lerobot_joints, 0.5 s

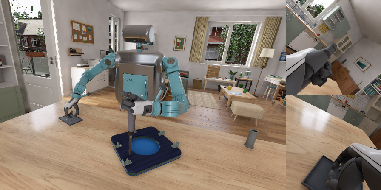R joints -12 58 -5 123 25 -49 62, 418 -339 22, 11 25 -96, 96 -27 4, 0, tips 18 36 106, 18 59 108, 6 43 74. L joints 49 23 -19 74 111 -45 20, 645 118 306, -4 -100 8, -100 4 -4, 0, tips 65 -95 80, 22 -33 65, 5 -30 61. Torso joints 269. Base. Camera 1108 356 497, -91 -27 -30, -31 95 7
{"right_j1.pos": -12.1, "right_j2.pos": 58.1, "right_j3.pos": -5.4, "right_j4.pos": 123.4, "right_j5.pos": 25.0, "right_j6.pos": -49.1, "right_j7.pos": 61.6, "right_grip.pos": 0, "right_thumb_x.pos": 17.7, "right_thumb_y.pos": 35.7, "right_thumb_z.pos": 106.4, "right_index_x.pos": 18.4, "right_index_y.pos": 58.6, "right_index_z.pos": 107.8, "right_middle_x.pos": 6.4, "right_middle_y.pos": 43.2, "right_middle_z.pos": 74.2, "left_j1.pos": 49.4, "left_j2.pos": 23.3, "left_j3.pos": -19.1, "left_j4.pos": 74.0, "left_j5.pos": 111.1, "left_j6.pos": -45.2, "left_j7.pos": 20.3, "left_grip.pos": 0, "left_thumb_x.pos": 64.9, "left_thumb_y.pos": -95.2, "left_thumb_z.pos": 79.6, "left_index_x.pos": 21.7, "left_index_y.pos": -33.0, "left_index_z.pos": 64.7, "left_middle_x.pos": 4.6, "left_middle_y.pos": -29.9, "left_middle_z.pos": 61.3, "t1.pos": 268.9, "forward.pos": 0.0, "left.pos": 0.0, "turn_left.pos": 0.0}

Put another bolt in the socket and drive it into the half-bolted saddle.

{"right_j1.pos": -11.5, "right_j2.pos": 57.4, "right_j3.pos": -6.0, "right_j4.pos": 122.8, "right_j5.pos": 24.6, "right_j6.pos": -49.0, "right_j7.pos": 61.3, "right_grip.pos": 0, "right_thumb_x.pos": 17.7, "right_thumb_y.pos": 35.2, "right_thumb_z.pos": 105.9, "right_index_x.pos": 18.4, "right_index_y.pos": 58.5, "right_index_z.pos": 107.7, "right_middle_x.pos": 6.4, "right_middle_y.pos": 43.3, "right_middle_z.pos": 74.4, "left_j1.pos": 45.8, "left_j2.pos": 21.4, "left_j3.pos": -17.2, "left_j4.pos": 71.9, "left_j5.pos": 111.3, "left_j6.pos": -44.7, "left_j7.pos": 14.4, "left_grip.pos": 0, "left_thumb_x.pos": 63.3, "left_thumb_y.pos": -95.8, "left_thumb_z.pos": 79.7, "left_index_x.pos": 21.5, "left_index_y.pos": -35.7, "left_index_z.pos": 61.4, "left_middle_x.pos": 4.7, "left_middle_y.pos": -34.4, "left_middle_z.pos": 57.7, "t1.pos": 269.0, "forward.pos": -0.2, "left.pos": 0.2, "turn_left.pos": 0.0}
